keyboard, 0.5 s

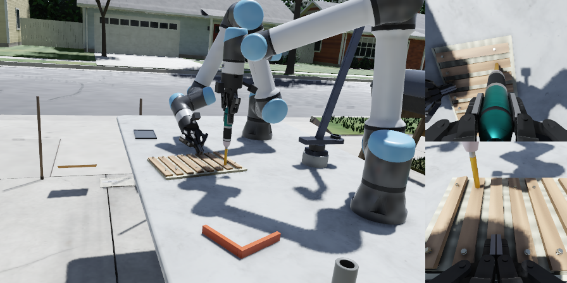R -23 407 1362, 40 52 -75, -88 0 -47, 0. L 75 249 1257, 0 100 0, 32 0 -95, 30. Camera 443, 2 26 96, 100 -7 0

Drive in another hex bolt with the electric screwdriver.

L> r3 x10
